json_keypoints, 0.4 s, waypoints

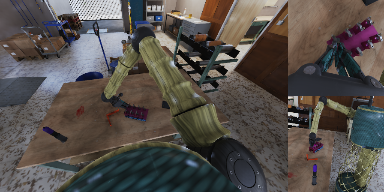R 701 -133 875, 2 -54 -84, -100 -7 2, 6. Base. Head -27 47. Camera 121 -37 1614, 61 -31 -73, -45 -89 0
{"arm": {"points": [698.6, -68.3, 976.4, 714.2, -131.9, 875.0, 688.3, -133.6, 875.5]}, "base": [0.0, 0.0, 0.000], "head": [-0.471, 0.819]}

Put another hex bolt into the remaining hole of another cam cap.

{"arm": {"points": [698.6, -69.1, 974.1, 713.0, -132.8, 872.8, 689.4, -134.4, 873.2]}}
